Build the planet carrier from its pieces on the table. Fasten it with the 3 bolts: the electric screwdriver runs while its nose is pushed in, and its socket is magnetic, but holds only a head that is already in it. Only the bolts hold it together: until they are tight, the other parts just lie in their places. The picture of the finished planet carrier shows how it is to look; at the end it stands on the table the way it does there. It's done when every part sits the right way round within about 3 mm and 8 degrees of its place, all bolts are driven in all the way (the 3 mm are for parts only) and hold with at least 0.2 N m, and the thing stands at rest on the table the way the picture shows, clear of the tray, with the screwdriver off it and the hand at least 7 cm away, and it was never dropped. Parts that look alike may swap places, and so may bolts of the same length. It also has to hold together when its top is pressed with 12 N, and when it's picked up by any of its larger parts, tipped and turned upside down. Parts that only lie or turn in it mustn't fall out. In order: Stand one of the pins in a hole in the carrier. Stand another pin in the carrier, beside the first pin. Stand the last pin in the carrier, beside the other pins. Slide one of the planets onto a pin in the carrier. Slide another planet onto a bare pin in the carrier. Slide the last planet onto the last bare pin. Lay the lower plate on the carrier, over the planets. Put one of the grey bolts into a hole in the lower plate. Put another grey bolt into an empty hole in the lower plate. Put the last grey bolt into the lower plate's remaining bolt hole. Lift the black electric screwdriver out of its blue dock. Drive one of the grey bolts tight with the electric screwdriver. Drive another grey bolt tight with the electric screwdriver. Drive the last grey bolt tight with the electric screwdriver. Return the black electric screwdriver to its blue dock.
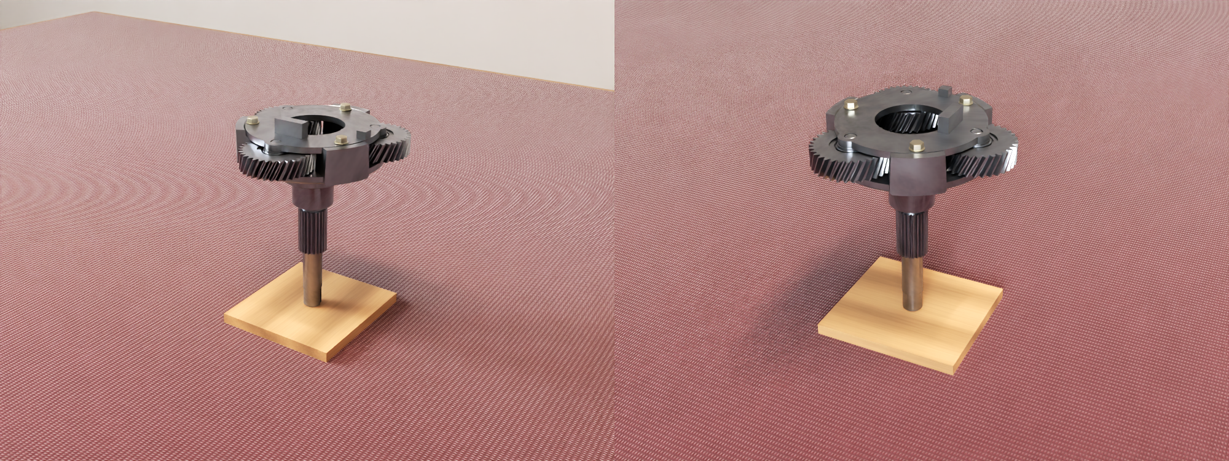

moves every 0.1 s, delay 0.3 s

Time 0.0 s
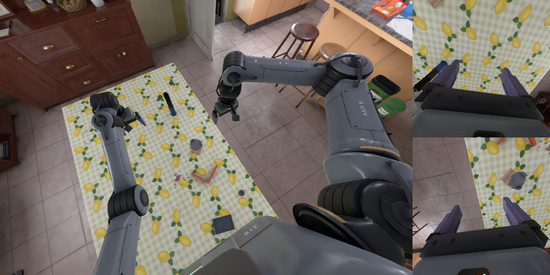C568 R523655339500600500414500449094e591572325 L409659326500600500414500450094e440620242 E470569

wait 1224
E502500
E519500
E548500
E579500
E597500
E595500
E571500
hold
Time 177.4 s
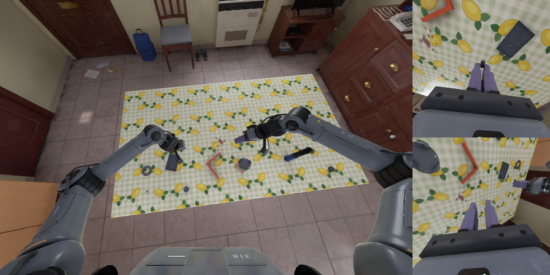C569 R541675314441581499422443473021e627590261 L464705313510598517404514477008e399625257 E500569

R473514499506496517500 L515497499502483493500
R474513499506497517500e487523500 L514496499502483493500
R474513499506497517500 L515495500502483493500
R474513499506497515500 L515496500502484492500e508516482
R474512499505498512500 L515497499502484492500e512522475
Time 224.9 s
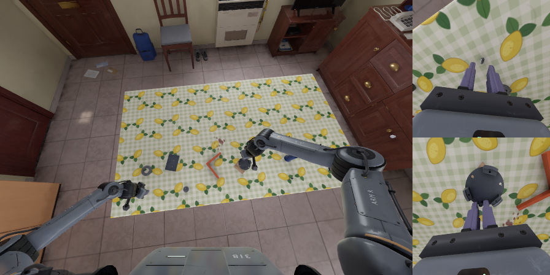C569 R564720302501600499403501476012e611604270 L405738253501600500413501549028e369616209 E500569

L495511492500503500500
L497513495500502500500
L499513497
L500512500
L500509500
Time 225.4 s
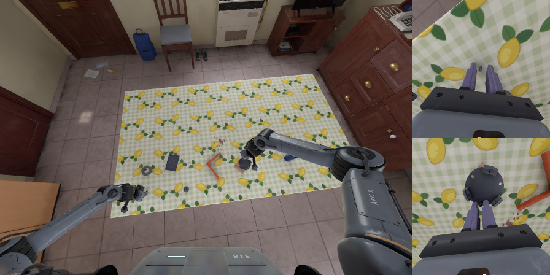C569 R564720302501600499403501476012e611604270 L402742249501600500415501553024e370616208 E500569

L500504500
hold
hold
hold
hold
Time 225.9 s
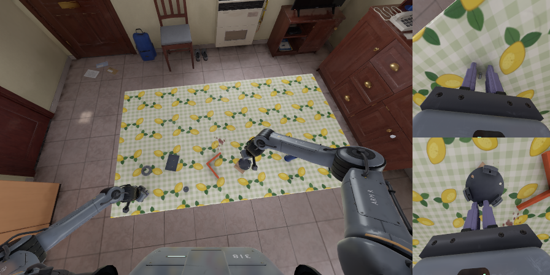C569 R564720302501600499403501476012e611604270 L401747249501600500416501554024e372619208 E500569

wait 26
L500501500
L500501500500501500476
hold
hold
hold
hold
hold
hold
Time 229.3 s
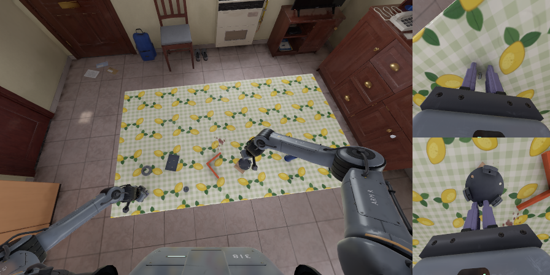C569 R564720302501600499403501476012e611604270 L401747249501600500416501555024e372619208 E500569

hold
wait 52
R500499500 L501499500
R500495500 L501495500
R500489500 L501489501
R499483500 L504482503501500499500
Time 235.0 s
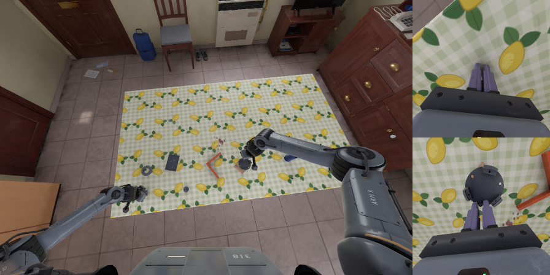C569 R564720302501600499403501476012e611604270 L402747249501600500416501555008e372619208 E500569

R497478501500498501500 L511478507502502497500
R492477502500495502500 L521478514504504494500
R486479504500492503508 L532480521507506492500
R478482504500488506500 L540482526508508490500
R473484504500486507500 L544483528509509489500
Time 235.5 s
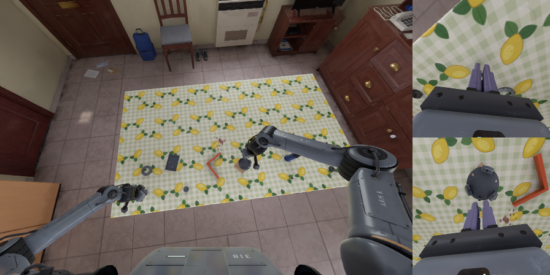C569 R563711303500600499403500474012e613600269 L405738251504600502418502557008e369615208 E500569

R471485505501485508500e496493507 L545483529510509488500e503504506
R470486504502484508500 L544483528510508489500
R471486505503484508500 L545482528511508489500
R471486505503484508500 L546482528511508489500
R470486504503484508500 L545482528512508490500
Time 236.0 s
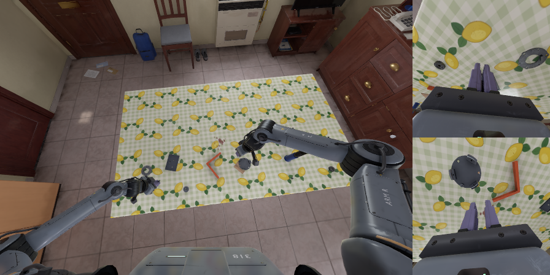C569 R549702305488599499414489451020e613596272 L428728266525596516428507569008e369615210 E500569

R470485505504485508500 L544482528512508490500
R470485504504485508500e494494506 L545481527512508490500
R471485505504485508500 L545481528512507491500
R471485505505485508500 L544482528513507491500
R470485505506485509500 L543482528513506491500
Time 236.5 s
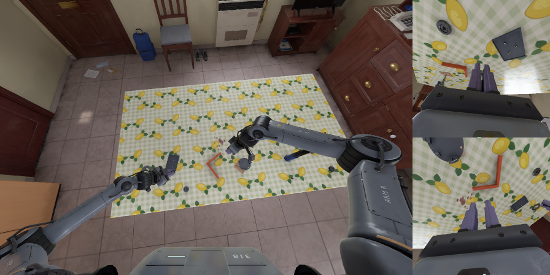C569 R533694307473596500435482426020e610594275 L453718281546583530441503581008e374622212 E500569

R471485504506485508500 L543481528513506491500
R471486505506486508500 L544480528514506491500
R472489505506487508500 L543479529515505492500
R475494503505489506500e490500506 L542480527514505492500
R479501502504492504500 L539482524513504493500
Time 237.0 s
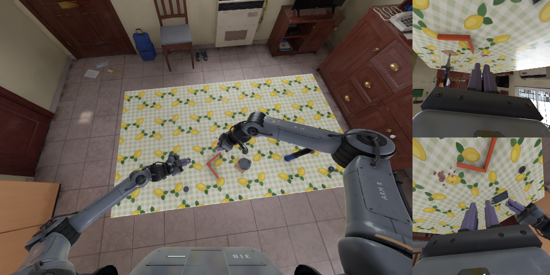C569 R516686310459591500462482409020e606593278 L478708297564565542452491587008e384632217 E500569

R484506501503496503500 L531485520510503494500
R490508499 L521490513507502496500
R495506500 L512495507504501498500
L505498502
R500501500
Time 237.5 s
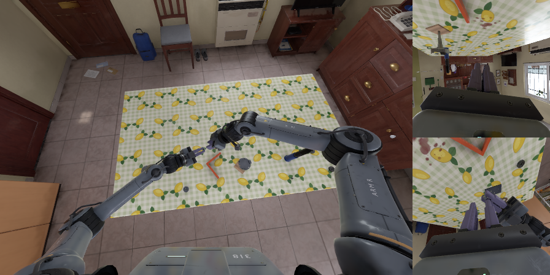C569 R505685311451587500478487403020e600594281 L498698310575544549456477587008e396640224 E500569

hold
hold
hold
hold
hold
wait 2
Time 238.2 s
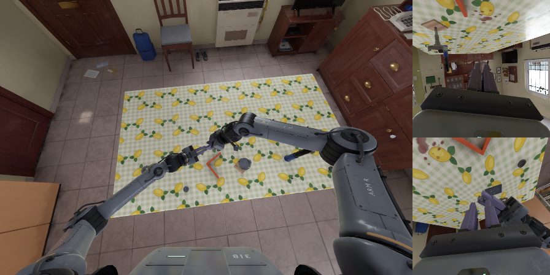C569 R504686311451587500478487403020e599595281 L500697311575543550457475587008e399641225 E500569

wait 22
R499501500
R498503500
R496507500501500501500
R494509499502501501500
R494510498502501501500
R494509500502501501500
R496507500
R497504500
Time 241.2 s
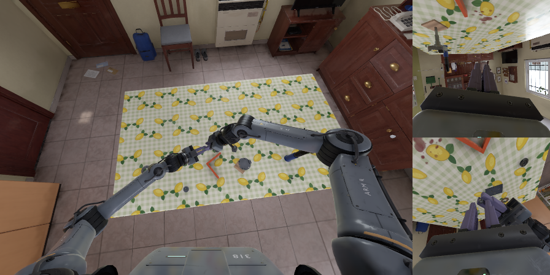C569 R502689311450587502477489403020e598597281 L500697311575543550457475587008e399641225 E500569

R499502500501500501500
hold
hold
R499500500500500500480
hold
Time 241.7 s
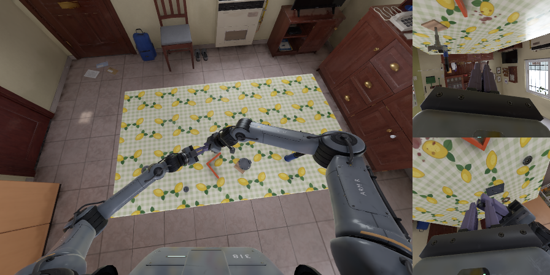C569 R500692311449586504477490403020e597600280 L500697311575543550457475587008e399641225 E500569

R500500500
hold
hold
hold
hold
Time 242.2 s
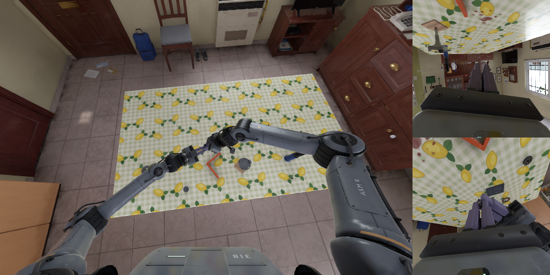C569 R500692311449586504477490403009e597600280 L500697311575543550457475587008e399641225 E500569

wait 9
L500500500501500500518
hold
hold
hold
hold
hold
hold
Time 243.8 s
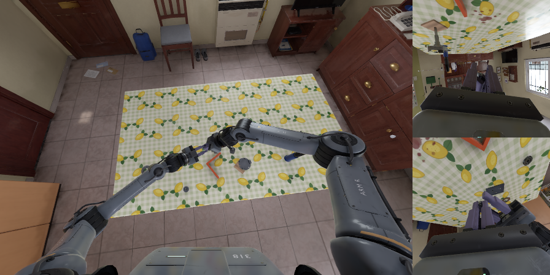C569 R500692311449586504477490403008e597600280 L500697311575542550457475586026e399641225 E500569

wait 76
R501499500 L499500500
R502496500 L496499498
R506494499500500499500e504492501 L492497495499501500500
R512494496500500498500 L483496491498501503500
R520496494500499496500 L473497488498501506500e475485495
R530503489500498492500 L463501484497501510500
R537510486500497489500 L456504483495502513500
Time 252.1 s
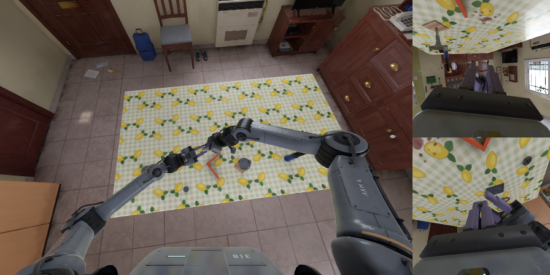C569 R502690311449586504477491403008e599597280 L498696310575543549457475587026e395638224 E500569

R541516484500496487500 L452507482494503515500
R543519483500496486500e508494497 L450508482493503516500
R544520482500496486500 L449508481493503517500
R545519482500495486500 L449507482493504517500
R545519481500495485500 L450508481492504516500
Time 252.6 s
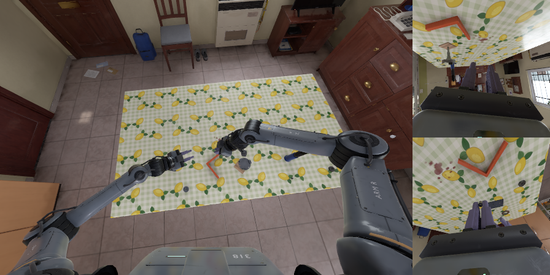C569 R521695304466594502480495402008e606594277 L475698300565564542467474591026e378625221 E500569

R543519483500496486500e503499499 L450508481492504516500
R538520484499497488500 L449507481492504516500
R531521487499497490500 L449507481492504516500
R520522491499498493500 L449506482492505516500
R511520495500499496500 L449506481491505516500
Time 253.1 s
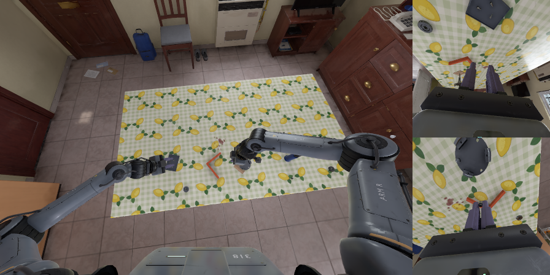C569 R545706294492600500488499401008e609594275 L446702290543586528481479596026e367611221 E500569

R504514499 L448506481491504516500
R501509500 L450506481491504515500
L454505482491504514500
L461504485492504512500
L473503490495503508500
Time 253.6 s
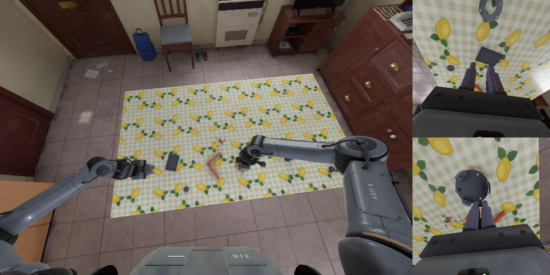C569 R553715290501600499490499401008e608598275 L418705279517598511494490599026e363601222 E500569

L484502494497502505500
L493501497
R500500500 L499501500499500501500
hold
hold
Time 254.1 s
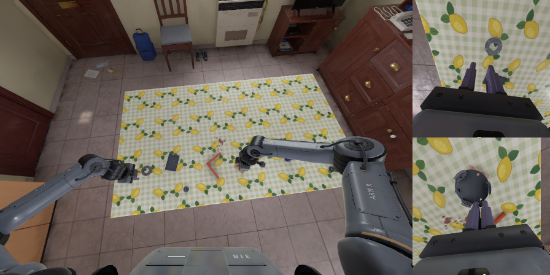C569 R553716290501600499490499400008e608598275 L402707273501600500500500600026e362599222 E500569

hold
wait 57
R500501500
R500504500
R500506500500500499500
R500506500501500499500
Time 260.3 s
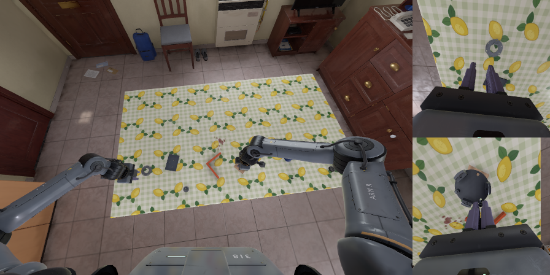C569 R553716290501600499490499401008e608598275 L402707273501600499500501600026e362600222 E500569

R499505500
hold
hold
hold
hold
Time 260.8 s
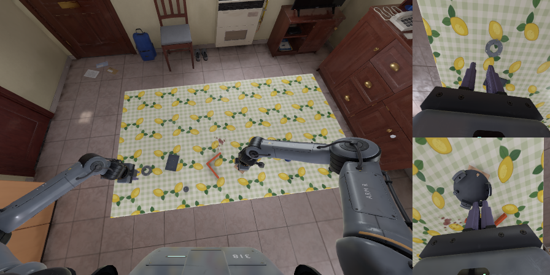C569 R553719290501600500490500400008e606600275 L402707273501600499500501600026e362600222 E500569

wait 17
R501501500
R501502500
R501503499
hold
hold
R500500500
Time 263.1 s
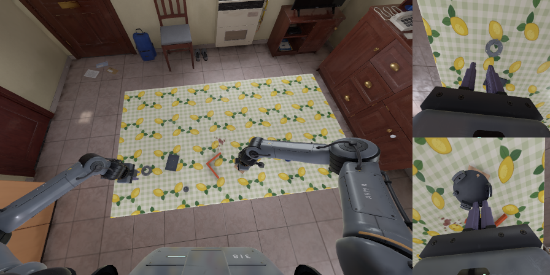C569 R553720290501600500490500401008e606600275 L402707273501600499500501600026e362600222 E500569

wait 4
R500501499
hold
hold
R501500499
hold
R500500500
hold
R500501500
hold
hold
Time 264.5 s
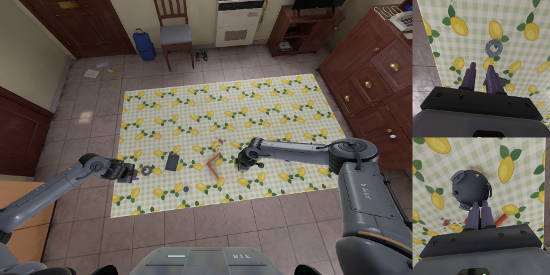C569 R553720290501600500490500400008e606600275 L402707273501600499500501600026e362600222 E500569

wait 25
R500501500500500500514
R500501500500500500504
hold
hold
hold
hold
hold
hold
hold
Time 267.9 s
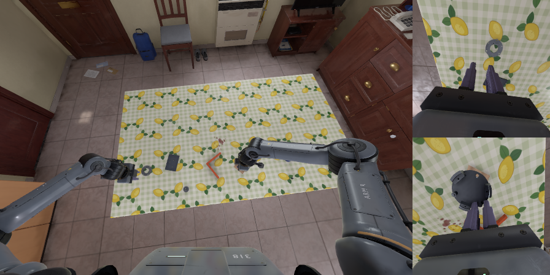C569 R553720290502600500490500401012e606601275 L402707273501600499500501600026e362600222 E500569

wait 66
R500499500
R500495500
R501490500e503491502
R502483500
R505478499500499500500 L500500500
R514480497500496500500
R526485495500494500516
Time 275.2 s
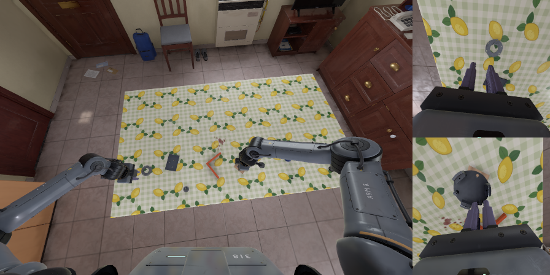C569 R554717290502600500490501401012e607599275 L402707273501600499500501600026e362600222 E500569

R538493492499491500500
R546500490499489500500e530486478
R549505490500489500500
R550508491500489500500e529495469
R551510490500488500500
